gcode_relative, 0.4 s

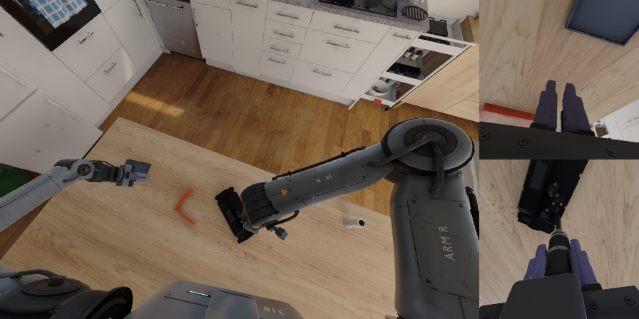R 247 -38 215, -1 -1 -100, 97 -25 -1, 30. L 347 515 72, 21 -39 -90, 98 13 17, 12. Base. Head 10 68. Camera 216 10 860, 37 7 -93, 18 -98 0

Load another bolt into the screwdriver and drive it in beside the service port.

T1 G91 G1 X0.0 Y0.0 Z0.0 A0.0 B0.0 C0.0 S1.1
T2 G91 G1 X16.4 Y76.3 Z-9.6 A1.3 B7.5 C26.3 S12.0
